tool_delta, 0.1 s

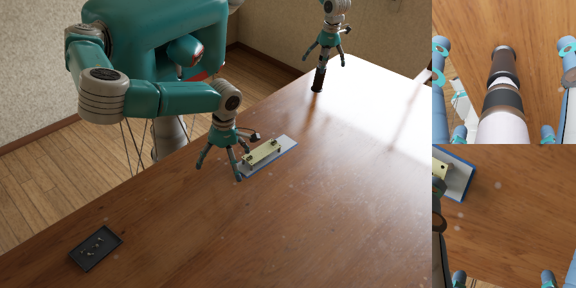R 23 713 721, 1 100 1, -92 1 -40, 126, tips 0 -76 121, 102 0 102, 0 74 123, -74 0 122. L 414 688 1226, 0 100 0, 96 0 -28, 126, tips 0 72 123, 73 0 123, 0 -73 123, -73 0 123. Base. Camera 816, 0 67 74, 100 -1 0

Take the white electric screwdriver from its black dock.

R514551496499500512455t500524505i472500520m500453503r547500504 L501500502500500500490t500491500i490500500m500510500r509500500 B500500500
